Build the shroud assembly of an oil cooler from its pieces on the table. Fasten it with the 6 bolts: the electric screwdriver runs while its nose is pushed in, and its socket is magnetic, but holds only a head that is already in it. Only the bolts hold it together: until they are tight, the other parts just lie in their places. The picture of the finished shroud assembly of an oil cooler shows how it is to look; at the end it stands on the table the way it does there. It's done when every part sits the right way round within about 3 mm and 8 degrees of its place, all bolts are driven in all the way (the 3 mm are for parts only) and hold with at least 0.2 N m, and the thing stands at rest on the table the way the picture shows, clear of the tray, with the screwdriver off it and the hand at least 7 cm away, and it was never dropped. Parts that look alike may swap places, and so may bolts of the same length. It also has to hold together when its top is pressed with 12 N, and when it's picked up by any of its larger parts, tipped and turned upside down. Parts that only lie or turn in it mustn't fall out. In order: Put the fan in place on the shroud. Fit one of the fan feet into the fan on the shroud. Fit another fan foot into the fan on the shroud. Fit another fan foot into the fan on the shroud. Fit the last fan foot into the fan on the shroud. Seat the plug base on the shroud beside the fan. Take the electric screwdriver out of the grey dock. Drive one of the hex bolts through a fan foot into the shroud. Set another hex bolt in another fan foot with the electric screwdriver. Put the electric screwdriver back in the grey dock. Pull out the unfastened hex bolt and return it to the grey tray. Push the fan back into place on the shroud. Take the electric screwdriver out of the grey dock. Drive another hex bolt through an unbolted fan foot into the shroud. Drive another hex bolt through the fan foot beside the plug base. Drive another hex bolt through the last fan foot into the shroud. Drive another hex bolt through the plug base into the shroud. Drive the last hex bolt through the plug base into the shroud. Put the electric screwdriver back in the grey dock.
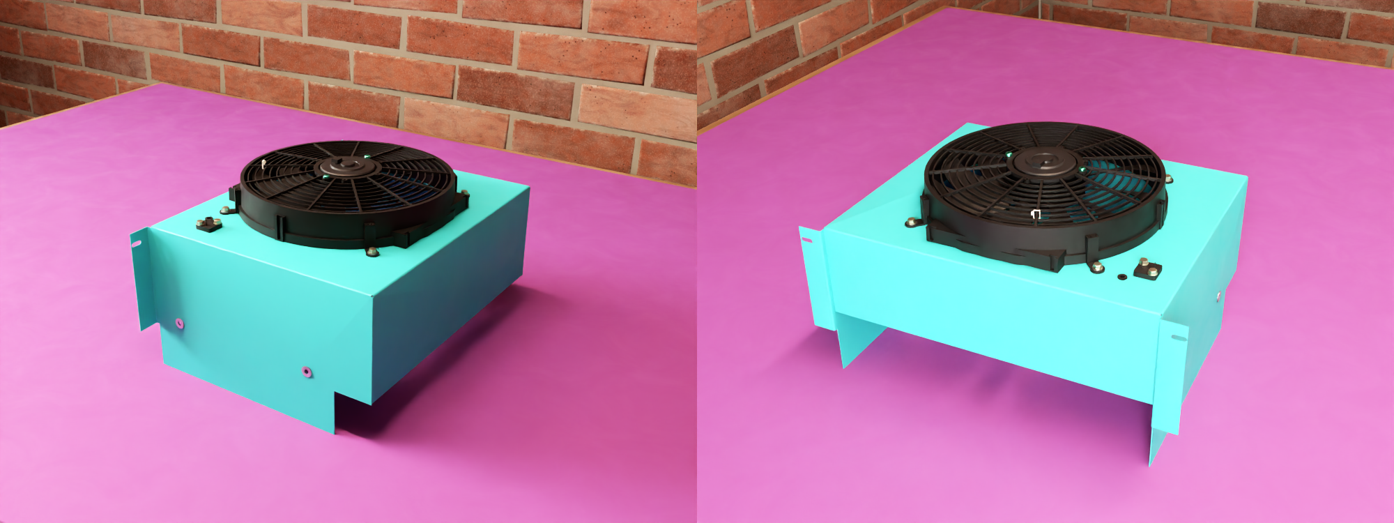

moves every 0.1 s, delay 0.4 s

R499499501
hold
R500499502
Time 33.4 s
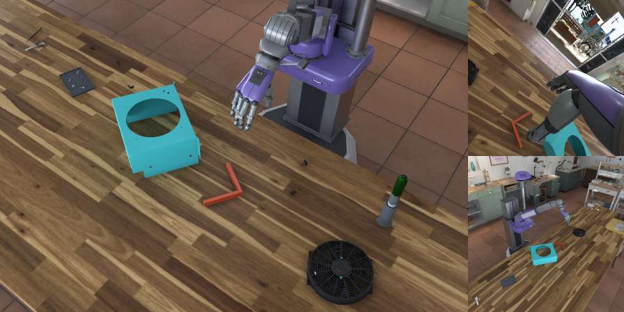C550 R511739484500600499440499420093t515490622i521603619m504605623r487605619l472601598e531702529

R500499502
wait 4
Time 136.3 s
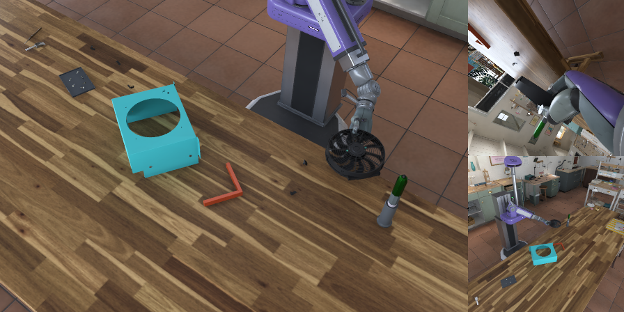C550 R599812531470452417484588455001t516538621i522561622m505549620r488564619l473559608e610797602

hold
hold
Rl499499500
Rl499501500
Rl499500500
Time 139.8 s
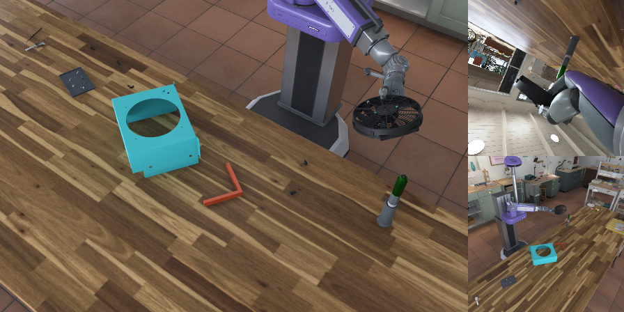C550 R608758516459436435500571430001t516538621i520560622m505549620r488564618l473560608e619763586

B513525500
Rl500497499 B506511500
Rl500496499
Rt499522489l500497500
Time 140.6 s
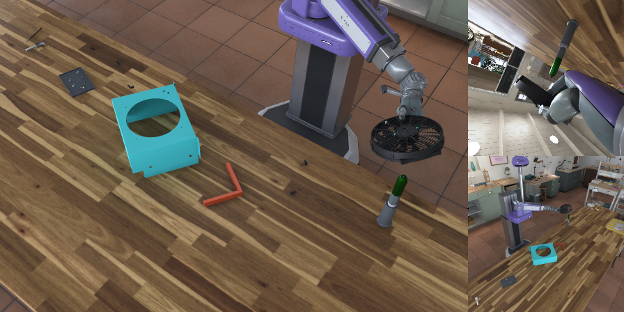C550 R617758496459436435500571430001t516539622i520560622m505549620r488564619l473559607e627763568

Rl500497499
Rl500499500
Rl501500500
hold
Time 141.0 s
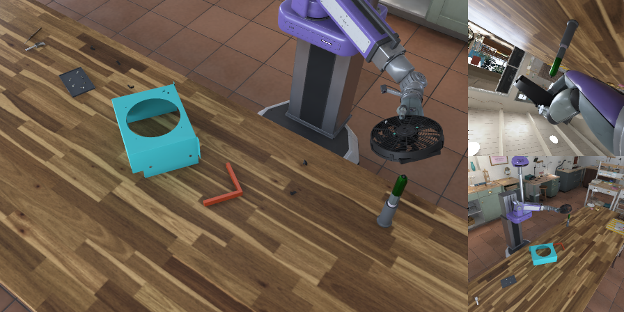C550 R617759496459436435500571430001t516539621i520560622m505549620r487564619l472560608e627763568

Rl500497499
hold
Rl499498500
Rl500501500
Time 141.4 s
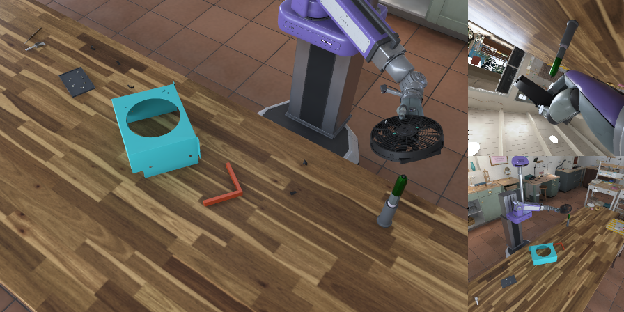C550 R617759496459436435500571430001t516539621i520560622m505549620r487564619l473561608e627763568

Rl500499500
Rl500497500
Ri501486496l500498500
Rl500497499
Rl501494499
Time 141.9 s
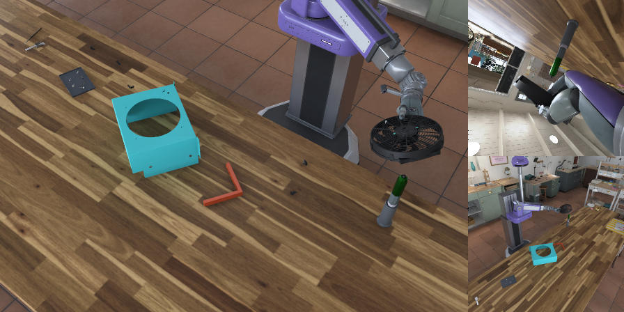C550 R617759496459436435500571430001t516539621i520560622m505549620r487564619l473561608e627763568

Ri499487496l500494499
Ri499488496l500497500
hold
Rl500497499
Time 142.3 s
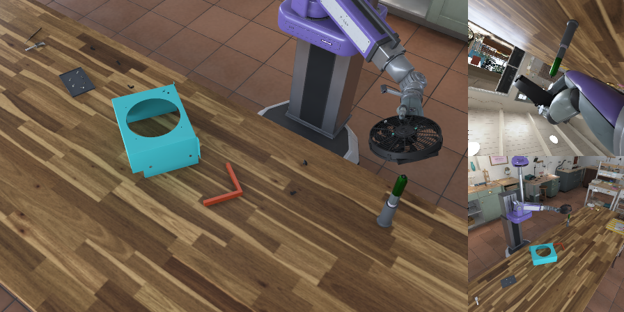C550 R617759496459436435500571430001t516538622i522559622m505549620r488564619l473562608e627763568

Rl499494499
Rl499495499
Rl499498500
hold
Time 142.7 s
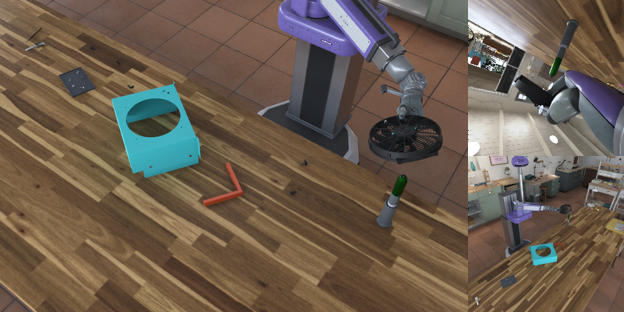C550 R617759496459436435500571430001t516538622i521560622m505548620r488564618l473562608e627763568

Rl500497500
Rt499522490m500499500l500495499
Rl500494499
hold
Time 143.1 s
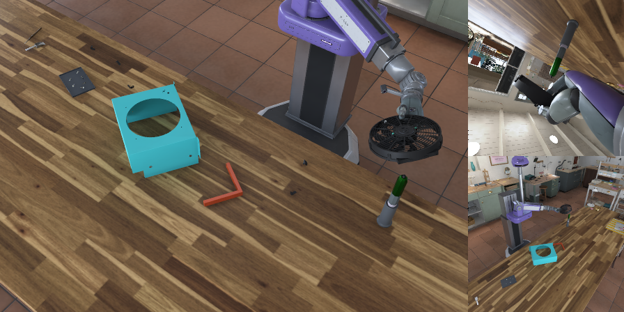C550 R617759496459436435500571430001t516538622i521560622m505548620r488564618l472561608e627763568

Rl500497500
hold
Rl501496499
Rl500494499
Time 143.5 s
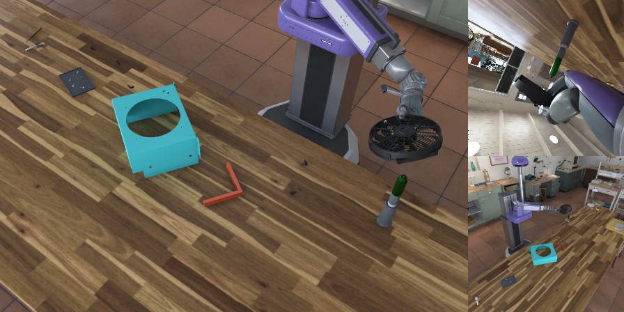C550 R617759496459436435500571430001t516538622i521560622m505548620r488563618l473560608e627763568

hold
Rm500499499l499497500
hold
R495497502500503501500l501496499
R490494503501508502500l501494499
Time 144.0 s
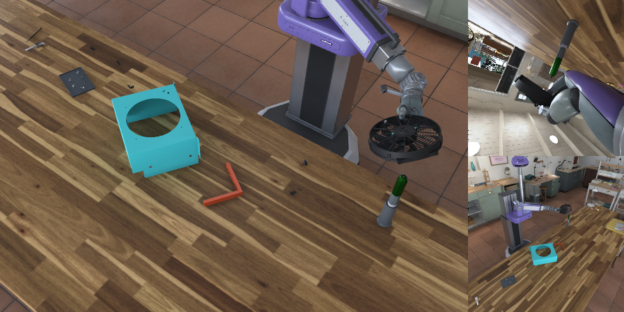C550 R617759496459436435500571430001t516538622i521560622m505548620r488563618l473560608e627763568

R483494505501511503500l500495499
R476496506502512503500l499497500
R470498509502513502500
R466499510502514501500
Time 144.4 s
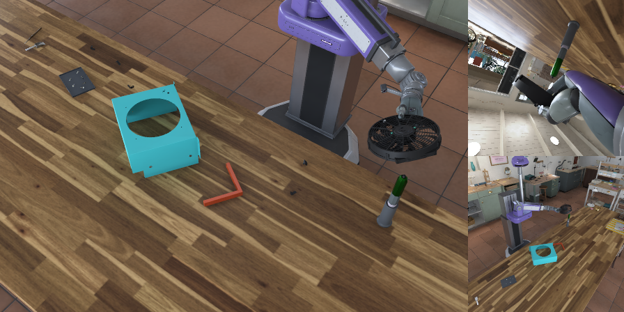C550 R615758496457436436495572431001t516538622i521560622m505548620r488563618l473560608e628762567

R463500511502514501500l500494499
R459502512502513501500
R458503512502513501500
R457504512502513501500l500497499
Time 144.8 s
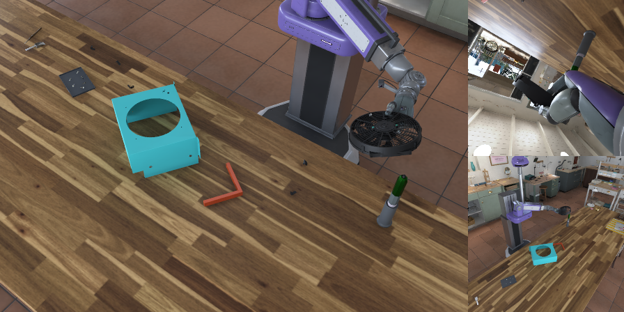C550 R603758500448437442481575436001t516538622i521560622m505548620r488563618l473561608e625761566

R457505512502513501500
R458505513501513500500
R457505513501514500500l500499500
R457505513501513500500
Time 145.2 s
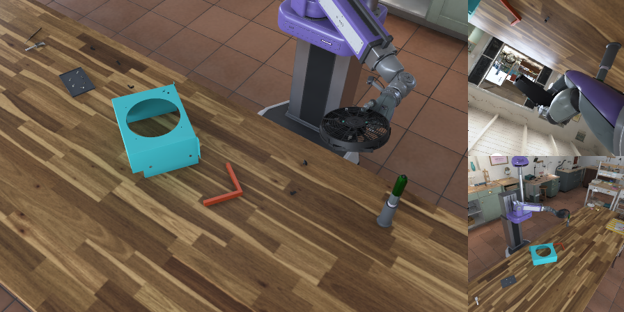C550 R586759505438439450468577445001t516538622i521560622m505548620r488563618l473560608e617762565

R457506512501513500500
R458506512501513500500l500496499
R457506513501513500500
R458506514501512500500l499496499
